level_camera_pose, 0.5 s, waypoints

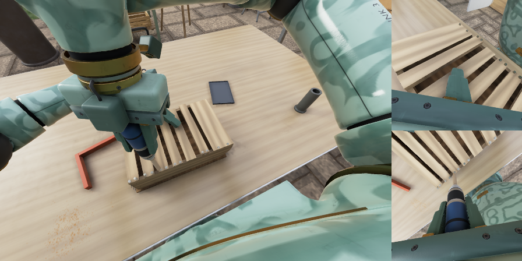R -96 222 115, -2 98 -20, 100 0 -10, 32. L -63 363 265, 74 57 -36, -44 0 -90, 0. Base. Head -24 57. Camera 460, 0 84 55, 100 0 0
R476556279498598480600500490032 L484591316574557464456500410000 B500500500 E500500

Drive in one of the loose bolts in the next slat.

R471555276498598480600500490022 L484592316573558464456500410000
